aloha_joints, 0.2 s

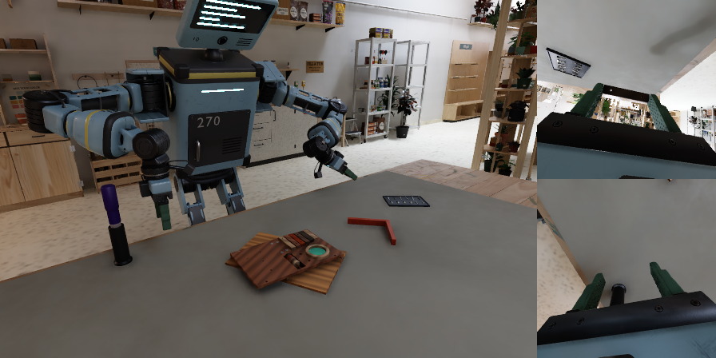R joints 105 65 -102 112 -99 76 -37, 429 -339 122, -1 0 -100, 100 -7 -1, 76. L joints 73 60 -88 120 26 -113 -41, 385 430 86, 17 75 -64, -97 23 0, 76. Torso joints 456. Base. Camera 1213 -500 472, -80 51 -31, 55 83 -3
[1.276, 1.051, -1.527, 2.099, 0.460, -1.979, -0.721, 0.69, 1.834, 1.137, -1.777, 1.963, -1.720, 1.321, -0.650, 0.69, 0.456, 0.000, 0.000, 0.000]

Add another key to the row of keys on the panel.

[1.278, 1.042, -1.527, 2.080, 0.462, -1.973, -0.731, 0.59, 1.831, 1.124, -1.778, 1.941, -1.713, 1.320, -0.660, 0.69, 0.456, 0.013, 0.000, 0.000]
